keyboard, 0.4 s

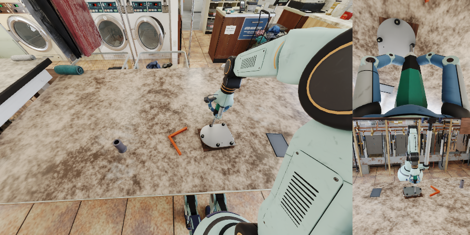R 214 474 402, -4 100 -2, 23 3 97, 29, tips 0 -23 132, 19 9 132, -20 12 131. Base. Camera 638, 0 79 62, 100 0 0

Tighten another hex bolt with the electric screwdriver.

> r2 x15
